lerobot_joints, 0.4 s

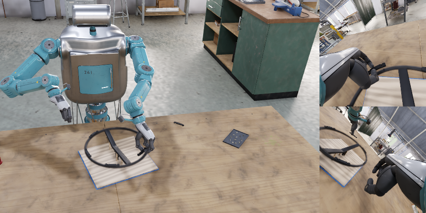R joints 57 48 -45 124 38 -71 40, 549 -169 173, 25 9 -96, 91 33 27, 11, tips 18 28 107, 18 65 108, 6 43 74. L joints 90 5 -78 34 40 -65 89, 768 162 117, 21 -20 -96, -69 -73 0, 0, tips 18 -37 106, 18 -58 107, 7 -45 63. Torso joints 236. Base. Camera 1930 -95 1093, -82 23 -52, 24 97 5
{"right_j1.pos": 57.0, "right_j2.pos": 47.9, "right_j3.pos": -45.2, "right_j4.pos": 123.5, "right_j5.pos": 37.6, "right_j6.pos": -70.6, "right_j7.pos": 39.7, "right_grip.pos": 12, "right_thumb_x.pos": 18.0, "right_thumb_y.pos": 28.1, "right_thumb_z.pos": 106.7, "right_index_x.pos": 18.0, "right_index_y.pos": 65.2, "right_index_z.pos": 108.0, "right_middle_x.pos": 6.4, "right_middle_y.pos": 43.3, "right_middle_z.pos": 73.8, "left_j1.pos": 89.8, "left_j2.pos": 5.2, "left_j3.pos": -77.8, "left_j4.pos": 33.7, "left_j5.pos": 39.9, "left_j6.pos": -64.7, "left_j7.pos": 89.1, "left_grip.pos": 0, "left_thumb_x.pos": 17.9, "left_thumb_y.pos": -36.6, "left_thumb_z.pos": 105.7, "left_index_x.pos": 18.4, "left_index_y.pos": -58.3, "left_index_z.pos": 107.2, "left_middle_x.pos": 6.6, "left_middle_y.pos": -45.1, "left_middle_z.pos": 62.6, "t1.pos": 236.0, "forward.pos": 0.0, "left.pos": 0.0, "turn_left.pos": 0.0}

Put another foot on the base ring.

{"right_j1.pos": 57.0, "right_j2.pos": 47.9, "right_j3.pos": -45.2, "right_j4.pos": 123.5, "right_j5.pos": 37.6, "right_j6.pos": -70.6, "right_j7.pos": 39.7, "right_grip.pos": 12, "right_thumb_x.pos": 17.9, "right_thumb_y.pos": 27.9, "right_thumb_z.pos": 106.7, "right_index_x.pos": 18.0, "right_index_y.pos": 65.2, "right_index_z.pos": 108.1, "right_middle_x.pos": 6.4, "right_middle_y.pos": 44.0, "right_middle_z.pos": 73.2, "left_j1.pos": 89.7, "left_j2.pos": 5.1, "left_j3.pos": -77.8, "left_j4.pos": 33.4, "left_j5.pos": 39.8, "left_j6.pos": -64.4, "left_j7.pos": 89.1, "left_grip.pos": 0, "left_thumb_x.pos": 17.9, "left_thumb_y.pos": -41.4, "left_thumb_z.pos": 103.3, "left_index_x.pos": 18.8, "left_index_y.pos": -53.6, "left_index_z.pos": 105.0, "left_middle_x.pos": 6.6, "left_middle_y.pos": -44.8, "left_middle_z.pos": 63.2, "t1.pos": 236.0, "forward.pos": 0.0, "left.pos": 0.0, "turn_left.pos": 0.0}
